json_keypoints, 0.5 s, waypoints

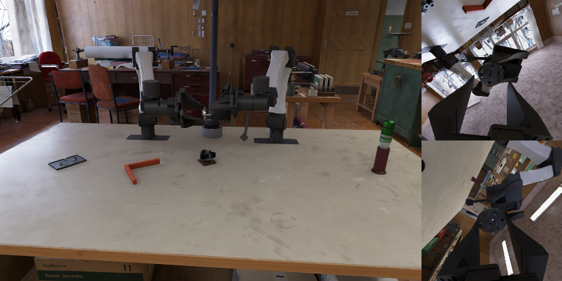R 337 -10 196, -5 100 0, -69 -3 73, 56. L 334 27 200, 1 -100 -1, 71 0 70, 68. Camera 1361 104 476, -94 -8 -35, -8 100 0
{"right": {"points": [342.3, -129.7, 195.9, 362.7, -8.6, 168.0, 310.3, -11.0, 223.4]}, "left": {"points": [333.1, 146.9, 200.9, 365.2, 26.8, 230.5, 302.6, 27.1, 168.7]}}

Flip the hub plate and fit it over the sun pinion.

{"right": {"points": [341.7, -130.4, 195.7, 358.9, -9.5, 171.4, 313.3, -11.5, 219.5]}, "left": {"points": [332.5, 168.2, 201.2, 365.1, 48.4, 231.6, 302.5, 48.1, 169.1]}}
